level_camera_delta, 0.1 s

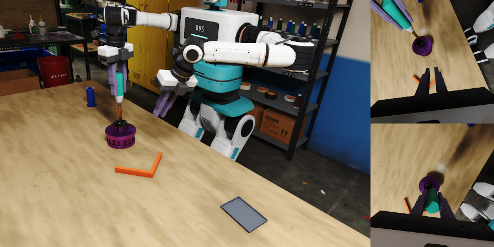R -227 365 955, 1 100 0, 53 0 85, 35. L -64 396 846, -38 90 23, 80 19 57, 15. Base. Camera 1337, 3 46 89, 100 -6 0

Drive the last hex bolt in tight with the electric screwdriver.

R500490501500500500490 L500500500 B500500500
